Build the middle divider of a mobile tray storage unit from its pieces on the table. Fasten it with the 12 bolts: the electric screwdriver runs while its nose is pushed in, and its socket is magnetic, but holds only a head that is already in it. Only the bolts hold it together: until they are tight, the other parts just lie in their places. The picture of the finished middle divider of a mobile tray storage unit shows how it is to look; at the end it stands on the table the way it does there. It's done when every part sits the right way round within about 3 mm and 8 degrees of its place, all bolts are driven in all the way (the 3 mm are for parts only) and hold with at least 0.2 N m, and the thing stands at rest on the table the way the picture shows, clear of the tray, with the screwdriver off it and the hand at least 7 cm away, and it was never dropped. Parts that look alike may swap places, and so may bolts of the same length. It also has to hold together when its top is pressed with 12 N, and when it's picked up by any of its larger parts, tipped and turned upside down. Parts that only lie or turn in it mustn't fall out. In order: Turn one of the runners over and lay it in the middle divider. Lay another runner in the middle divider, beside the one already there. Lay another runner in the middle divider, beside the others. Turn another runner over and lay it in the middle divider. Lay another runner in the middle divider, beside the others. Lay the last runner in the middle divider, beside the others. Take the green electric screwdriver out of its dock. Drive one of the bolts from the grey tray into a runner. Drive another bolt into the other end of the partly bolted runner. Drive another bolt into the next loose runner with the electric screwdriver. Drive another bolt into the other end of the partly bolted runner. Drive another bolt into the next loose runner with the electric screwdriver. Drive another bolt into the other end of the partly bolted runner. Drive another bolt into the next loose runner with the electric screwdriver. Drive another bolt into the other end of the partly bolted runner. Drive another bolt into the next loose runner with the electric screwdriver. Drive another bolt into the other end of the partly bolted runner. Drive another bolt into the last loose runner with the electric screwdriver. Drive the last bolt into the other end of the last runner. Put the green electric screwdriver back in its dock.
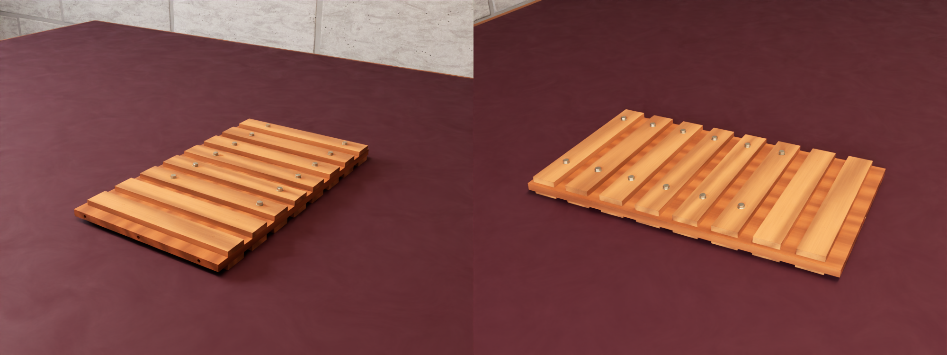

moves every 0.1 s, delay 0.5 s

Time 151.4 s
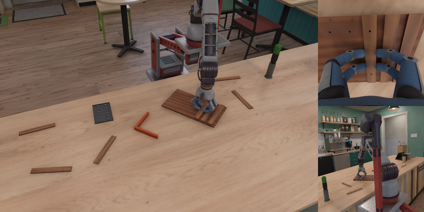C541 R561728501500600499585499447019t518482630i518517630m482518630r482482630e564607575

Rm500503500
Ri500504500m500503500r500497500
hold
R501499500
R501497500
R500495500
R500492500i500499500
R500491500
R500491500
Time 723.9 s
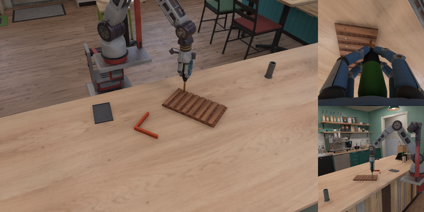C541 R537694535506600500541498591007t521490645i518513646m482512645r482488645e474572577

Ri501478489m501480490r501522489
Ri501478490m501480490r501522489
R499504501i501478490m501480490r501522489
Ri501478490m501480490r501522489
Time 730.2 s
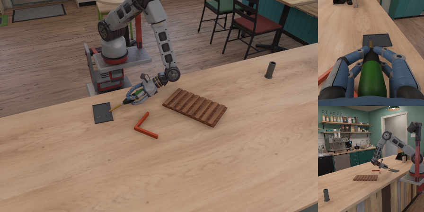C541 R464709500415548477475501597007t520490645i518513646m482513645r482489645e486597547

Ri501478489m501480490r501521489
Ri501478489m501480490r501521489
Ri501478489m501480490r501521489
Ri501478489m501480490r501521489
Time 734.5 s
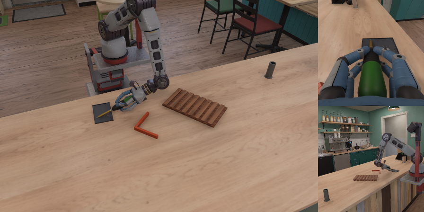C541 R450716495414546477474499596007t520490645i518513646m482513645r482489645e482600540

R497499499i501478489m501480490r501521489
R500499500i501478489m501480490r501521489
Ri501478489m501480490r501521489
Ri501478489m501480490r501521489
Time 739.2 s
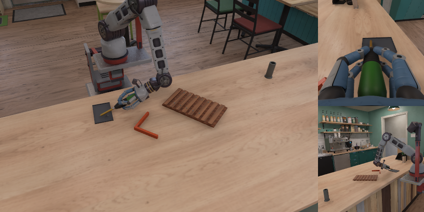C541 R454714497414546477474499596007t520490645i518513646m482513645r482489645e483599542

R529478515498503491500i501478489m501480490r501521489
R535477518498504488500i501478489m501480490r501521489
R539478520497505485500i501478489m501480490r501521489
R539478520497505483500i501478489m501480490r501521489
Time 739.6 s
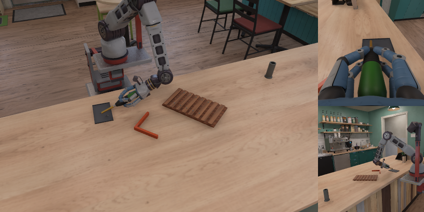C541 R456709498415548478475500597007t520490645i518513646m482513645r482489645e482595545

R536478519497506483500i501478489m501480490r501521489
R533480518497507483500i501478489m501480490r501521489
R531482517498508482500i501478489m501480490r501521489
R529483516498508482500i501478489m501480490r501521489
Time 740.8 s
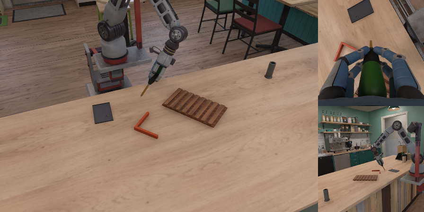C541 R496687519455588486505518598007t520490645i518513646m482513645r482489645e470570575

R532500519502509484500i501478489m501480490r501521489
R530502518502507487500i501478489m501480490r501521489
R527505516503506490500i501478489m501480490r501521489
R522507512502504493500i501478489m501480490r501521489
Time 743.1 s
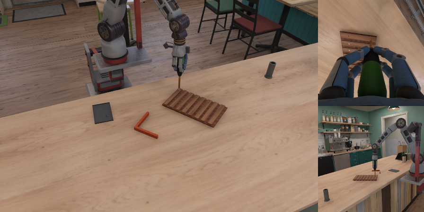C541 R529688539506600498541499591007t520490645i518513646m482513645r482489645e466566583

R500501500i501478489m501480490r501521489
R500501500i501478489m501480490r501521489
R500501500i501478489m501480490r501521489
R500501500i501478489m501480490r501521489
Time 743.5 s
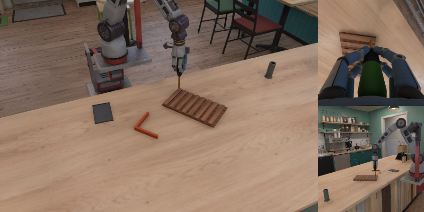C541 R529689540506600498541499591007t520490645i518513646m482513645r482489645e466566583

R500502500i501478489m501480490r501521489
R500502500i501478489m501480490r501521489
R500502500i501478489m501480490r501521489
R500502500t498512494i501478489m501480490r501521489
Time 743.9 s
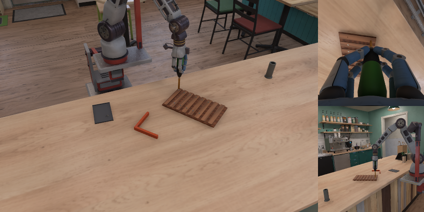C541 R529690540506600499541499591007t520490645i518513646m482513645r482489645e467567583

R500502500i501478489m501480490
R500502500i501478489m501480490
Ri501478489m501480490r501521489
R500499500i501478489m501480490r501521489
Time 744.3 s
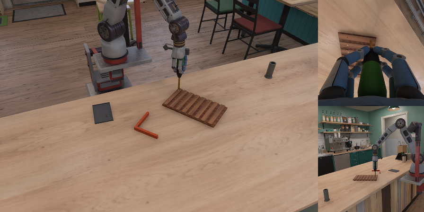C541 R529691540506600499541499591007t520490645i518513646m482513645r482489645e468567582

Ri501478489m501480490r501521489
Ri501478489m501480490r501521489
Ri501478489m501480490r501521489
Ri501478489m501480490r501521489
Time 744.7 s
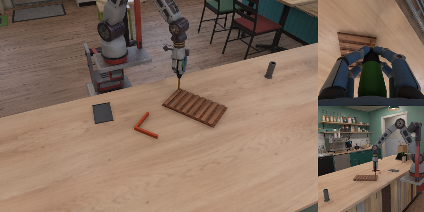C541 R529692540506600499541499591007t520490645i518513646m482513645r482489645e468567582

Ri501478489m501480490r501521489
Ri501478489m501480490r501521489
Ri501478489m501480490r501521489
R500500500i501478489m501480490r501521489
R500502500i501478489m501480490r501521489
R500503500i501478489m501480490r501521489
R499504500i501478489m501480490r501521489
Ri501478489m501480490r501521489
Ri501478489m501480490r501521489
R500503501i501478489m501480490r501521489
Ri501478489m501480490r501521489
R500503500i501478489m501480490r501521489
Ri501478489m501480490
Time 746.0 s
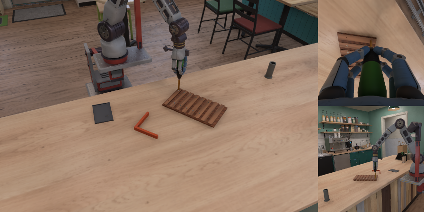C541 R529693540506600499541499591007t521490645i518513646m482513645r482489645e468567582

R499504500i501478489m501480490
Ri501478489m501480490r501521489
Ri501478489m501480490r501521489
Ri501478489m501480490r501521489
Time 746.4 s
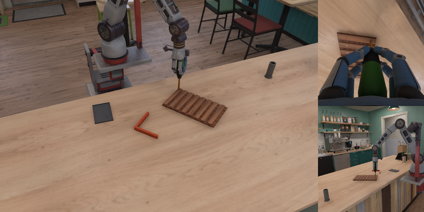C541 R529693540506600499541499591007t521490645i518513646m482513645r482489645e468567582

R500503500i501478489m501480490r501521489
Ri501478489m501480490r501521489
R500504500i501478489m501480490r501521489
Ri501478489m501480490r501521489
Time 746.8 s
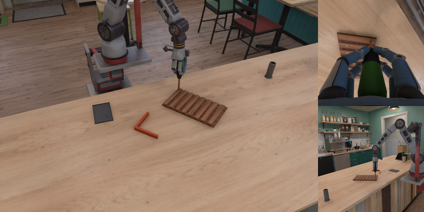C541 R529693540506600499541499591007t521490645i518513646m482513645r482489645e469568582

Ri501478489m501480490r501521489
Ri501478489m501480490r501521489
Ri501478489m501480490r501521489
Ri501478489m501480490r501521489
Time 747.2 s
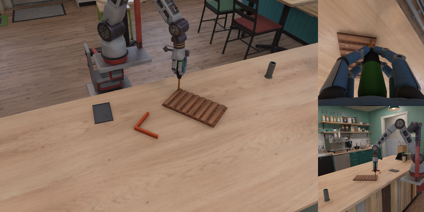C541 R529693540506600499541499591007t521490645i518513646m482513645r482489645e469568581

R499504500i501478489m501480490r501521489
Ri501478489m501480490r501521489
Ri501478489m501480490r501521489
Ri501478489m501480490r501521489
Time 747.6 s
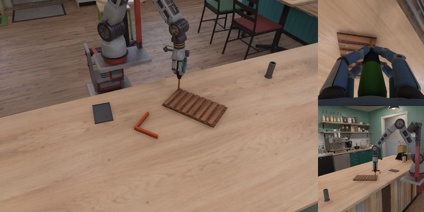C541 R529694540506600499541499591007t521490645i518513646m482513645r482489645e469568581

Ri501478489m501480490r501521489
Ri501478489m501480490r501521489
R500504500i501478489m501480490r501521489
Ri501478489m501480490r501521489
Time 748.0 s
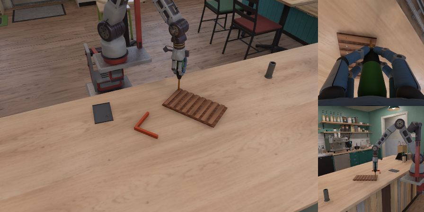C541 R529694540506600499541499591007t521490645i518513646m482512645r482489645e469568581

Ri501478489m501480490r501521489
Ri501478489m501480490r501521489
Ri501478489m501480490r501521489
Ri501478489m501480490r501521489
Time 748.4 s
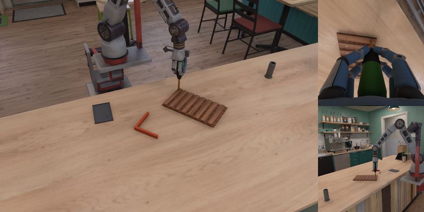C541 R529694540506600499541499591007t521490645i518513646m482512645r482489645e469568581

Ri501478489m501480490r501521489
R500504501i501478489m501480490r501521489
Ri501478489m501480490r501521489
Ri501478489m501480490r501521489
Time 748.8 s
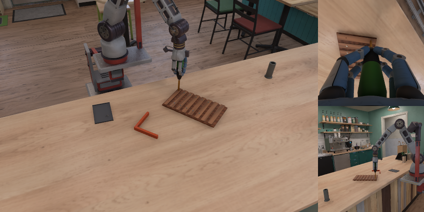C541 R529694540506600499541499591007t521490645i518513646m482512645r482489645e469568581

R499503500i501478490m501480491r501521490
Ri501478490m501480491r501521490
Ri501478489m501480490r501521489
R500504500i501478489m501480490r501521489
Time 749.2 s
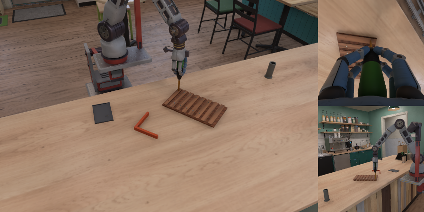C541 R529694540506600499541499591007t521490645i518513646m482513645r482489645e469568581

Ri501478489m501480490r501521489
Ri501478490m501480490r501520490
Ri501478489m501480490r501521490
Ri501478490m501480491r501521490
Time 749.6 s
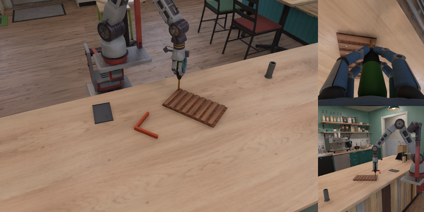C541 R529694540506600499541499591007t521490645i518513646m482513645r482489645e469568581

Ri501478490m501480491r501521490
Ri501478490m501480491r501521490
Ri501478490m501480491r501521490
Ri501478490m501480491r501521490
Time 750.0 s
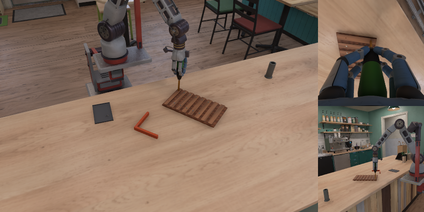C541 R529695540506600499540499591007t520490644i518513646m482513645r482489645e469568581

Ri501478490m501480491r501521490
R499501500i501478490m501480491r501521490
R499497500i501478490m501480491r501521490
R504497502499500505500i501478490m501480491r501521490
R513499505497500511500i501478489m501480490r501521490
R519501507495500515500i501478489m501480490r501521490
R521502507494500517500i501478489m501480490r501521490
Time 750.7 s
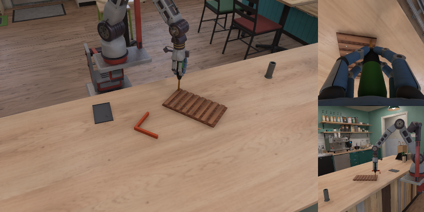C541 R529695540506600498541499591007t520490644i518513646m482512645r482489645e469568581

R521503507494500517500i501478489m501480490r501521490
R521504507495501517500i501478489m501480490r501521490
R518503506495501514500i501478489m501480490r501521490
R514500504496500511500i501478489m501480490r501521490
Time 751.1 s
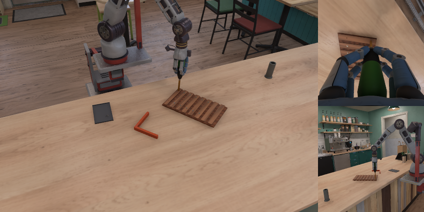C541 R531694541499600497541504591007t520490645i518513646m482512645r482489645e472569582

R507494502498499508500i501478489m501480490r501521490
R499490499500499505500i501478489m501480490r501521490
R490488494500498504500i501478489m501480490r501521490
R482490489501497504500i501478489m501480490r501521490
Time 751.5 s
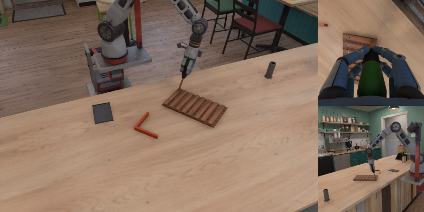C541 R539695544474596488538521590007t520490645i518513646m482512645r482489645e488577582

R474493485501495506500i501478488m501480490r501521489
R468496481501493508500i501478488m501480490r501521489
R463500479502491511500i501478489m501480490r501521490
R460503477503489514500i501478489m501480490r501521490
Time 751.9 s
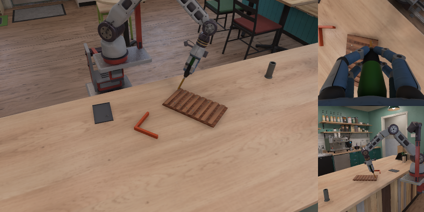C541 R542693545463592485534529590007t520490645i518513646m482512645r482489645e494582583

R459507477504489515500i501477489m501480490r501521490
R461509478504489515500i501477489m501480490r501521490
R463511478504489515500i501478489m501480490r501521490
R463512478505490515500i501478489m501480490r501521490
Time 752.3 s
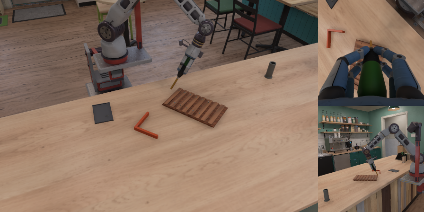C541 R532690538456588483525530592007t520490645i518513646m482512645r482489645e490580581

R463514477506490516500i501478489m501480490r501521490
R462515477506490516500i501477489m501480490r501521490
R461516477506491515500i501477489m501480490r501521490
R459517478506492515500i501478489m501480490r501521490
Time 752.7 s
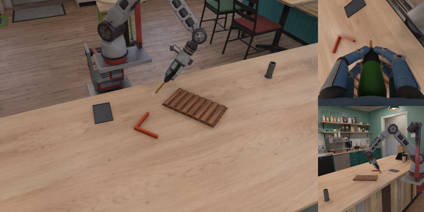C541 R514693529442579479504528596007t520490645i518513646m482512645r482489645e489581576

R459517478506493514500i501478489m501480490r501521490
R461517479505494512500i501478489m501480490r501521490
R466515482504496509500i501478489m501480490r501521489
R473514485503497506500i501478489m501480490r501521490
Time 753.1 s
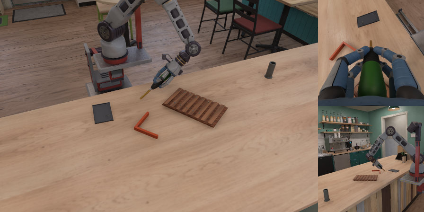C541 R498698519429566476484519597007t520490645i518513646m482512645r482488645e491586568

R480512489502498504500i501478489m501480490r501521490
R486510492501499503500i501478489m501480490r501521490
R492508495501499502500i501478489m501480490r501521489
R495507497i501478489m501480490r501521489
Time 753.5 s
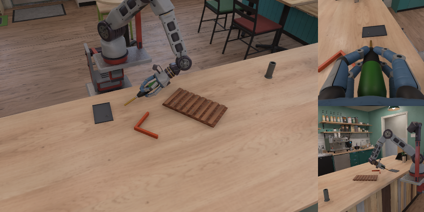C541 R480705509420553473472506596007t520490645i518513646m482512645r482488645e492593558

R497505498500499501500i501478489m501480490r501521490
Ri501478489m501480490r501521490
Ri501478489m501480490r501521490
Ri501478489m501480490r501521490
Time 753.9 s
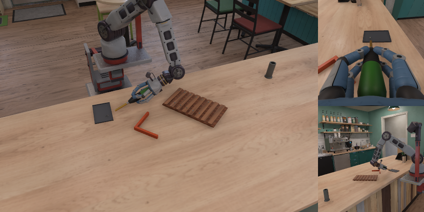C541 R471711504417548473469500595007t520490645i518513646m482512645r482488645e491598551

Ri501478489m501480490r501521490
Ri501478489m501480490r501521490
Ri501478489m501480490r501521490
Ri501478489m501480490r501521490
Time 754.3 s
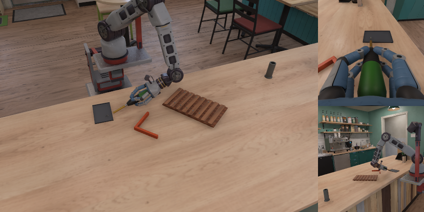C541 R469713503416547472468499595007t520490645i518513646m482512645r482488645e492600550

Ri501478489m501480490r501521490
Ri501478489m501480490r501521490
Ri501478489m501480490r501521490
Ri501478489m501480490r501521490
Ri501478489m501480490r501521490
Ri501478489m501480490r501521490
Ri501478489m501480490r501521490
Ri501478489m501480490r501521490
Ri501478489m501480490r501521490
Ri501478489m501480490r501521490
Ri501478489m501480490r501521490
R499499501i501478489m501480490r501521490
R497499501t497512495i501478489m501480490r501521490
R495500501500499499500i501478489m501480490r501521489
R495501501i501478489m501480490r501521490
R495501501i501478489m501480490r501521489
R495500499500499500500i501478489m501480490r501521489
R494501499i501478489m501480490r501521489
R495502499i501478489m501480490r501521489
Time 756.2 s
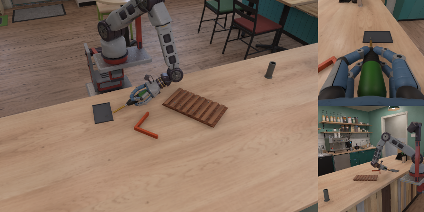C541 R469713503416547472468499595007t520490645i518513646m482512645r482488645e491599550

R496503499i501478489m501480490r501521489
R497503499i501478489m501480490r501521489
R497503499i501478489m501480490r501521489
R496502498i501478489m501480490r501521489
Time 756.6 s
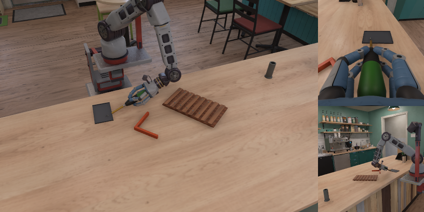C541 R467714503417547471466500594007t520490645i518513646m482512645r482488645e490599549

R495500498i501478489m501480490r501521489
R495499498i501478489m501480490r501521489
R495499498i501478489m501480490r501521489
R495499497i501478489m501480490r501521489
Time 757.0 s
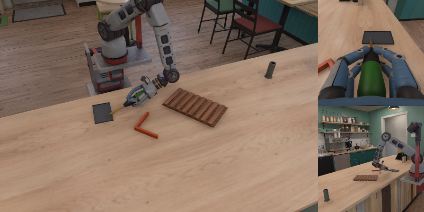C541 R465715502417547470466500594007t520490645i518513646m482512645r482488645e490599548

R495499496i501478489m501480490r501521489
R495499496i501478489m501480490r501521489
R495499497i501478489m501480490r501521489
R496499498i501478489m501480490r501521489
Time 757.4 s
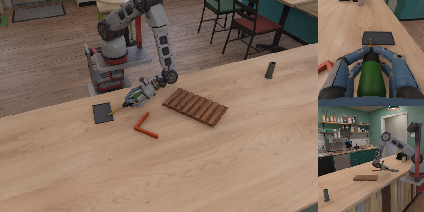C541 R463715501417547470466500594007t520490645i518513646m482512645r482488645e489599547

R496500498i501478489m501480490r501521489
R495500499i501478489m501480490r501521489
R494499499i501478489m501480490r501521490
R494499499i501478489m501480490r501521489
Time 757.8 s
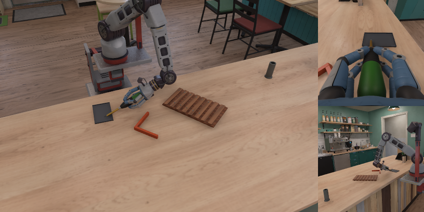C541 R461715500417547470466500594007t520490645i518513646m482512645r482488645e487599546

R494499499i501478489m501480490r501521489
R494499499i501478489m501480490r501521489
R495499498i501478489m501480490r501521490
R495500498i501478489m501480490r501521490
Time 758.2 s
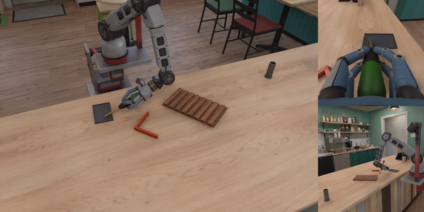C541 R459716499417547470466500594007t520490645i518513646m482512645r482488645e486599545

R495500498i501478489m501480490r501521490
R495499498i501478489m501480490r501521489
R495499498i501478489m501480490r501521489
R495499499i501478489m501480490r501521489
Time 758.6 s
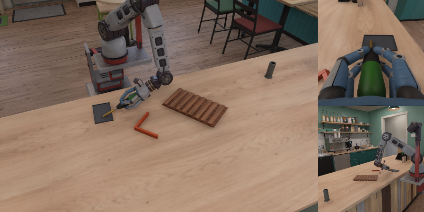C541 R456715499417547470466500594007t520490645i518513646m482512645r482488645e485599544

R495499499i501478489m501480490r501521489
R495499498i501478489m501480490r501521489
R495499498i501478489m501480490r501521489
R496499499i501478489m501480490r501521489
